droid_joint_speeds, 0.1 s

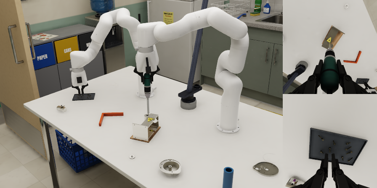R joints -8 16 -34 133 18 36 63, 388 -627 51, 2 3 -100, -87 49 0, 8. L joints 28 -8 13 110 2 78 92, 386 37 321, 0 0 -100, 78 -62 0, 33. Camera 1446 1161 953, -61 -67 -42, -73 69 -5

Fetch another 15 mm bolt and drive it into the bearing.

[0.00, 0.02, 0.00, 0.00, 0.02, -0.01, -0.01, 0.90, 0.00, -0.01, 0.00, 0.04, 0.00, -0.03, 0.00, 1.00]
